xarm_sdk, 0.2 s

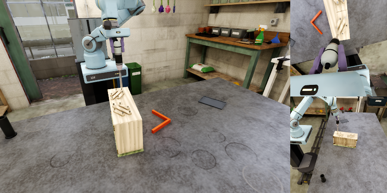R 575 40 378, 26 -3 -97, -12 -99 0, 33. Base. Camera 1273 -111 521, -81 34 -48, 40 92 -2
arm.set_servo_cartesian([575.1, 39.8, 377.9, 179.8, -15.1, -6.6])
arm.set_gripper_position(387)
base.move(0.0, 0.0, 0.0)

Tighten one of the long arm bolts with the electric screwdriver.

arm.set_servo_cartesian([574.2, 38.7, 374.9, 179.9, -15.1, -6.6])
arm.set_gripper_position(241)
